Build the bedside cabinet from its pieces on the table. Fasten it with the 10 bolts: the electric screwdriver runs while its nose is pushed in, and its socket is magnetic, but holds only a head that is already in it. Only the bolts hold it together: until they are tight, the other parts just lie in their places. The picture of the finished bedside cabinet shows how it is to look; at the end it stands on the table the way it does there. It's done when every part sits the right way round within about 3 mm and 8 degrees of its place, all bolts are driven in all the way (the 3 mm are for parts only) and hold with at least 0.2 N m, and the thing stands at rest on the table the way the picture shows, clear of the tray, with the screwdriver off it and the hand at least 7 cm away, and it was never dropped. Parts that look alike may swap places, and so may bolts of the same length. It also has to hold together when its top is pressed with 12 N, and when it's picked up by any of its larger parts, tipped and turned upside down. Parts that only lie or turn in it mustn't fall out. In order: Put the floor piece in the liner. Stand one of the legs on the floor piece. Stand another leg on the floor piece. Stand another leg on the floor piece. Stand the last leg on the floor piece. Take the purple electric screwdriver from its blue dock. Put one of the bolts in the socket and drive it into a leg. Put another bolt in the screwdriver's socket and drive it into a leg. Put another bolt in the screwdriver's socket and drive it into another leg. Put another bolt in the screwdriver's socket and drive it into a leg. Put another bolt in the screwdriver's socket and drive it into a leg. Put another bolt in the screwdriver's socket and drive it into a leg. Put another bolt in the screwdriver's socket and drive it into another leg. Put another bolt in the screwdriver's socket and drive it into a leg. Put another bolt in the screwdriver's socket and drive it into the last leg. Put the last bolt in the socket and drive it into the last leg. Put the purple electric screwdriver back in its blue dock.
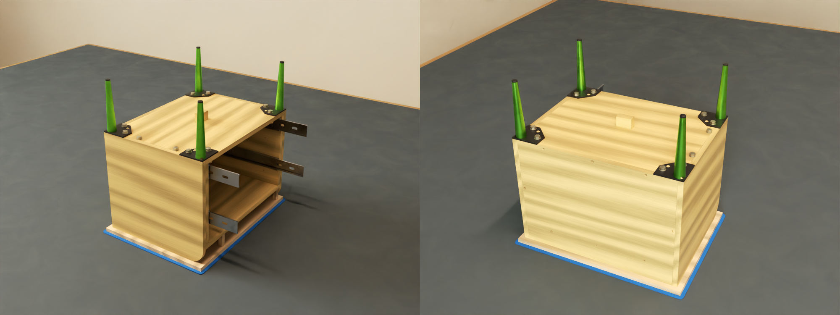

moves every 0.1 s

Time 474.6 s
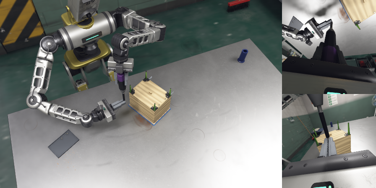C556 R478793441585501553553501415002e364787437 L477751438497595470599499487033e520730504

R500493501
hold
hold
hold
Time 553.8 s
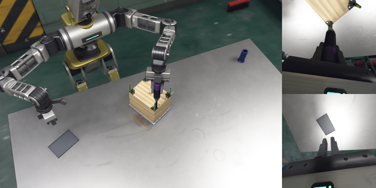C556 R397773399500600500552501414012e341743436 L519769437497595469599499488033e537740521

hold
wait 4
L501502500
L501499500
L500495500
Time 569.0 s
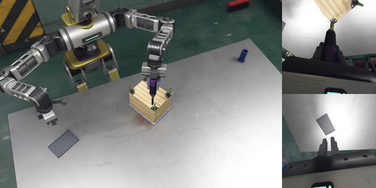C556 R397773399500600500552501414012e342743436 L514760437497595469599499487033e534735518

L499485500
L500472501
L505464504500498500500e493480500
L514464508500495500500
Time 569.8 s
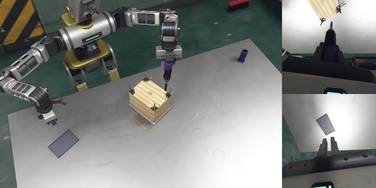C556 R397773399500600500552501414012e342743436 L531742446502595469600500506033e535727525

L548496526500488500500
L547498526500488500500
L547501527500488500500
L547503526500488500500
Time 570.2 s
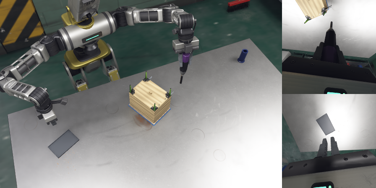C556 R397773399500600500552501414012e341743436 L553741458508595470597500525033e540728535

L546505525500488500500e505502517
L545508524500488499500
L545510524500488499500
L544513525501488500500
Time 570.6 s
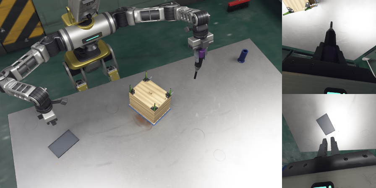C556 R397773399500600500552501414012e342744436 L576746470514595472590500544033e543730542

L543517524500488500500
L542520523500488500500
L541524523500488500500e504507509
L538526521500489499500
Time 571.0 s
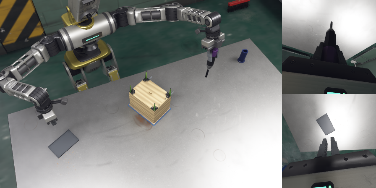C556 R397773399500600500552501414012e342743436 L595756481518595475580500560033e545734546

L531524518500491499500
L523519513500493500500
L512509507500495500500
L504502503
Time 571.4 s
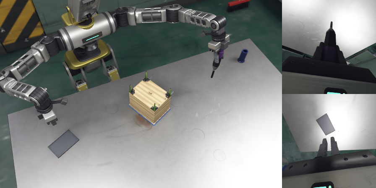C556 R397773399499600500552501414012e342743436 L604764485521595477574500567033e546737547

hold
L500499500
hold
hold
hold
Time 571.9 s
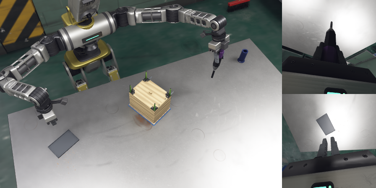C556 R397773399500600500552501414012e342743436 L604764486521595477574500567033e546737547

B498500502
R504500500500499500500 L501498505500499500500 B491500510
R511500499500498500500 L503498515500498500500 B480500521
R518499500499496500500 L506498527500496500500 B469499532
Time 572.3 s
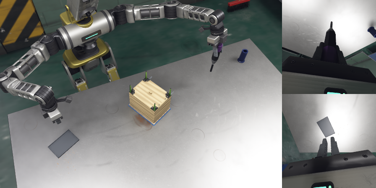C556 R402774401499600501556501417012e345743437 L604764497522595479571499571033e544738556

R522498501499495500500 L506497533499495500500 B459498542
R522499501500496500500 L505497532499496500500 B451498551
R520500502500496500500 L503498530500496500500 B445497559
R518500503499496500500 L501498526500496500500 B440496564
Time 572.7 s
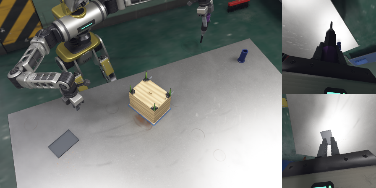C556 R423773421499600500575501434012e358742441 L595764566527595485550500586033e527740602

R514500503499497500500 L499497520500497500500 B437496567
R509499502500498500500 L498497514 B436496568
R506500502 L499498508500499500500 B436496568
R501500500 B438496565
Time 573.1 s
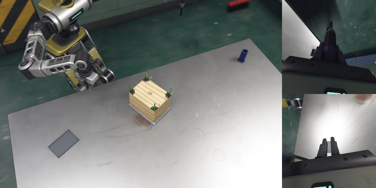C556 R435773450499600500588501453012e367742454 L567764631529595491529500596033e492740650

R496500498 L499498496 B443497561
R493500495500501499500 L501498489500502500500 B449497554
R490501493500502499500 L505499483501503500500 B457498546
R486501491500503500500 L507499478501503500500 B466499537
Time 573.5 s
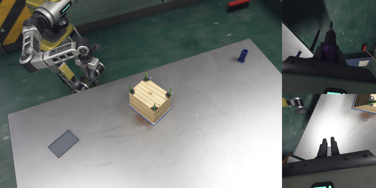C556 R432773469500600499594500466012e366742464 L540764666531595496516499599033e460740677

R484501489500504500500 L509499474500503500500 B476499526
R482501487501505500500 L511499471500504501500e509493483 B486500515
R480501486501505500500 L511498469500505500500 B497500506
R484502490500503501500 L509499475500504500500 B509500508
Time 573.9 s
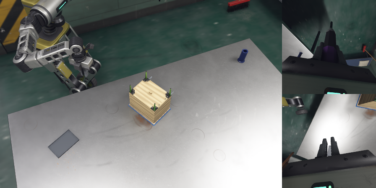C556 R425773468500600500593500463012e358742465 L537764663530595494518500598033e453738678

R495502496500501501500 L504500491 B519500518
R508500504500499500500 L498500510500498500500 B529501529
R515499510500497500500 L491500523500496500500 B539502539
R518500510500496501500 L488500525500496500500 B547502548
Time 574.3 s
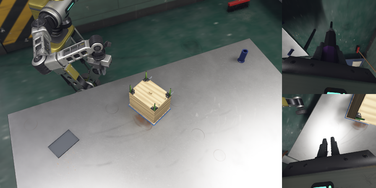C556 R448773472500600500596500473012e382742462 L540764676531595498508500600033e457738683

R517501510500496501500 L488500522500496500500 B554503555
R513500509500496500500 L488499518500496501500 B559503560
R510500508500497499500 L489499515500497501500 B563504563
R508500507500498500500 L491499510500498500500 B565504565
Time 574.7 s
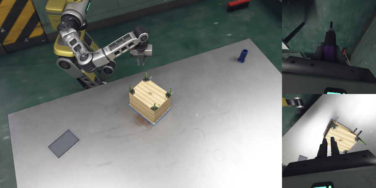C556 R506773490499600500600501499012e436742464 L541764712530595506481499598033e458740697

R505500505 L494499506 B565504565
L497499503 B562504563
R498500499 L500498499 B559503560
R496499496 L504498496500501500500 B554503554
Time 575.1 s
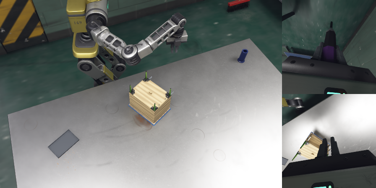C556 R550773513499600499598501519012e488742475 L540764737528595512462500593033e462740707

R495499493500501499500 L509498492500502500500 B547502547
R493499490500503499500 L513498490500502500500 B538502539
R491499486500504500500 L515497488500503500500 B529501530
R490499483500504500500 L519497486500504500500 B519500519
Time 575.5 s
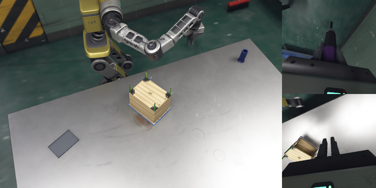C556 R571773525499600499597501526012e516742483 L545764747527595513456500590033e469739711

R489500480500504500500 L523498484500504499500 B508500508
R488500479501504500500 L524497482501504499500 B502500498
R488499480501505499500 L523497482501505500500 B502500489
R490500480500505500500 L524498482500505500500 B506500480
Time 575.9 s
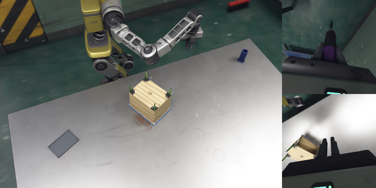C556 R566773514500600500599500517012e512743477 L560764739528595511464500593033e480738707

R491501481500504501500 L524499482500504500500e518493486 B509500470
R490500483500504500500 L521498482500504500500 B512499462
R489499483500504500500 L518496482501504500500 B514499454
R489500485500503500500 L517498482501504500500 B516499447
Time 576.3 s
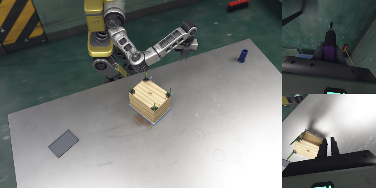C556 R556773493500600500600500498012e498745467 L592764714530595506483499598033e506736696

R489501487500503500500 L515500483500503500500 B517499441
R489501489500503500500 L513499484500503500500 B519499435
R489500491500503500500 L511498485500503500500 B520499430
R491500492500503500500 L509498486500502500500 B521499426
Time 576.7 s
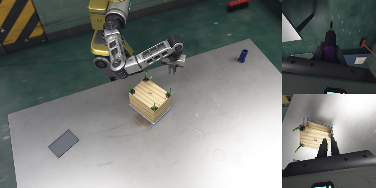C556 R537773468500600500596500473012e475746457 L628764673530595498508500600033e539734673

R492500494 L506498488500502500500 B522498423
R492500496500501500500 L503498490 B523498422
R494500497500501501500 L502498493 B523498421
L501498497 B522499421
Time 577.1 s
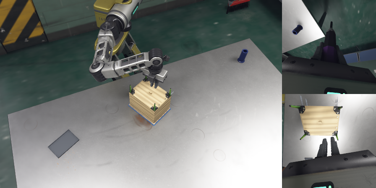C556 R513773448499600500586501449012e450746453 L655764622528595490533500594033e569734642

B522499423
R500500500 L498498502 B521498426
R503500500 L498498505 B520498429
R505500501500499500500 L498498508500499499500 B519499433
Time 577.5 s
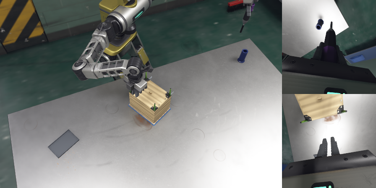C556 R490773436499600500572501431012e429746456 L667764574526595484554500584033e588734613

R508500502500498500500 L499498512 B518499439
R511500502500498500500 L500499516500498500500 B516499446
R513500501500497500500 L501498517500497501500 B513500453
R513500500500497500500 L501498519500497500500 B511500460
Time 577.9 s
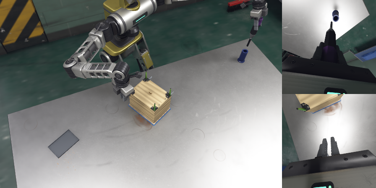C556 R477773431499600500564501423012e418746459 L670764546523595481564500577033e599735595

R515499500500497500500 L502498522499497500500 B509500468
R517499500500497500500 L502499524499497500500 B507500477
R518500500500496500500e513495495 L503499525500496500500 B504500487
R519500500499496499500 L503498527500496500500 B501500495
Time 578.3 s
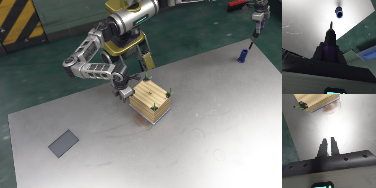C556 R478773429499600500563501422012e418745459 L671764543524595481564500577033e604737593

R518499500499496499500 L502498525500497500500
R513499501500497500500 L502498519500497500500
R508500500 L501499510e500498509
R504501500 L500498504
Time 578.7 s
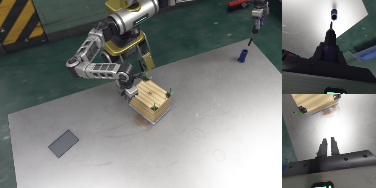C556 R483773429499600500566501425012e422743457 L672764550524595481562500579033e605737600

hold
hold
hold
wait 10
L499500502
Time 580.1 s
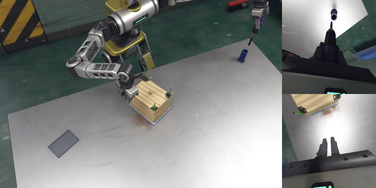C556 R483773429499600500565501424012e422743457 L672764550524595481562500579033e605737600

L498505509500499500500
L498511513500498500500
L499518510
L499521503
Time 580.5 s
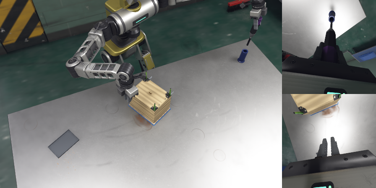C556 R483773429499600500565501424012e422743457 L672769554525595482560499580033e605741606

L499514500
L499506500
hold
hold
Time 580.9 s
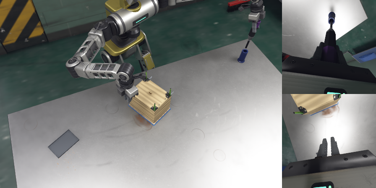C556 R483773429499600500565501424012e422743457 L672774554525595482560500580033e605743608

hold
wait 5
L500502500
L501510499
L502517498
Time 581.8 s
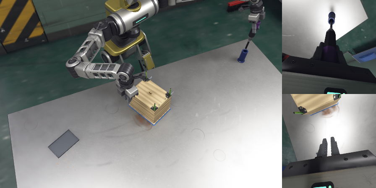C556 R483773429499600500565501424012e422743457 L672776554525595482560499580033e605744608

L501521499
L500523499
L500524500
L499525500
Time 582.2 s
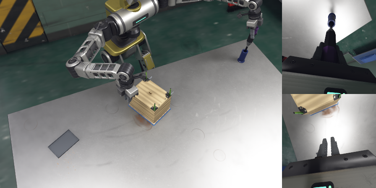C556 R483773429499600500565501424012e422743457 L673787553525595482560499580033e605748609

L499525500
L500522500
L500516500
L499510500
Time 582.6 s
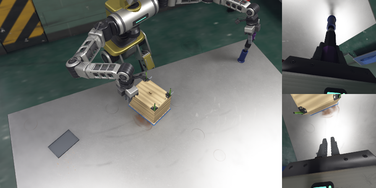C556 R483773429499600500565501424012e422743457 L673797553525595482560500580033e605752610

L499507501e500499502
L500506500
L500505500
L499504500
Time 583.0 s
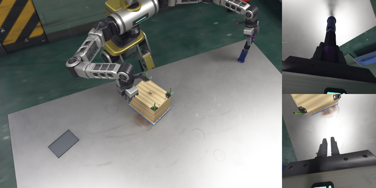C556 R483773429499600500565501424012e422743457 L673801553525595482560499580033e605752611

L499501500
hold
hold
hold
L500499500500500500528
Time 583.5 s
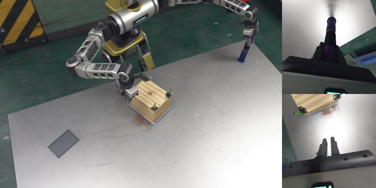C556 R483773429499600500565501424012e422743457 L673802553525595482560499580033e605753611

hold
hold
hold
hold
L500492500
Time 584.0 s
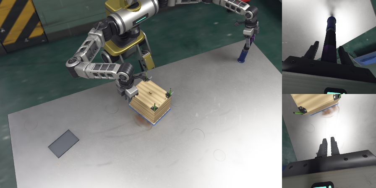C556 R483773429499600500565501424012e422743457 L673802553525595482560500580061e605753611

L500479500
L501468500
L501463500
L500463500
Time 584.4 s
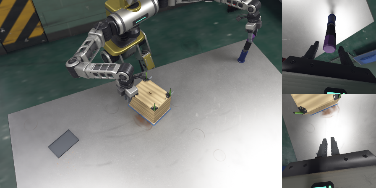C556 R483773429499600500565501424012e422743457 L673791553525595482560500580061e605749609

L499466500
L500476500
L500488500
hold
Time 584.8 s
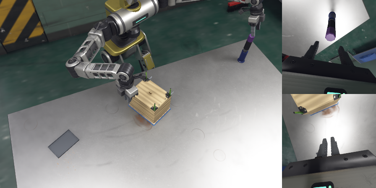C556 R483773429499600500565501424012e422743457 L673778553525595482560500580061e605745607

hold
L500500500
hold
hold
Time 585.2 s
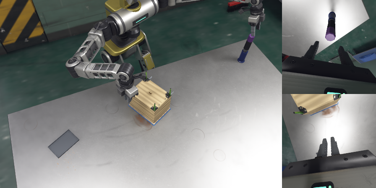C556 R483773429499600500565501424012e422743457 L673778553525595482560500580061e605745607

hold
hold
hold
hold
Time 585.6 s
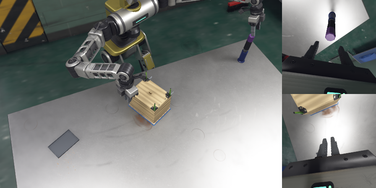C556 R483773429499600500565501424012e422743457 L673778553525595482560500580061e605745607

done
